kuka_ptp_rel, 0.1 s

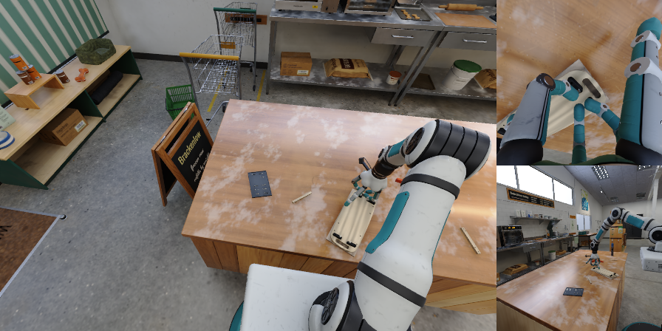R joints 24 55 87 1 38 95, 605 -243 49, 1 0 -100, -50 -87 -1, 15, tips 0 -15 132, 109 -35 132, 10 13 132, -9 13 133, -110 -36 131. Torso joints 720. Base. Camera 18 197 900, 61 9 -78, 15 -99 0

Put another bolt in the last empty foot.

PTP_REL {A1 0.32, A2 -0.39, A3 0.30, A4 -0.25, A5 0.32, A6 -8.97}
GRIP(15.8)
